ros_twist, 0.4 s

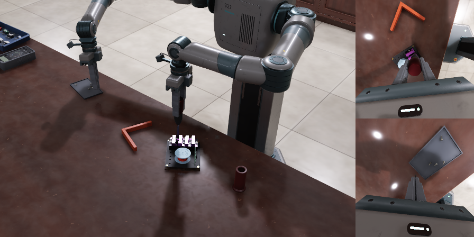R 533 -457 56, 9 22 -97, -91 -37 -16, 2. L 561 36 174, 0 0 -100, -97 -25 0, 37. Base. Camera 1709 943 1217, -63 -50 -60, -63 77 2

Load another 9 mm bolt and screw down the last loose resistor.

right_twist: {linear: {x: 0.004, y: 0.099, z: 0.008}, angular: {x: 0.13, y: -0.38, z: 0.59}}
right_gripper: {position: 0.000}
left_twist: {linear: {x: 0.001, y: -0.001, z: -0.004}, angular: {x: 0.00, y: 0.00, z: 0.00}}
left_gripper: {position: 0.028}
cmd_vel: {linear: {x: 0.000, y: 0.000}, angular: {z: 0.000}}
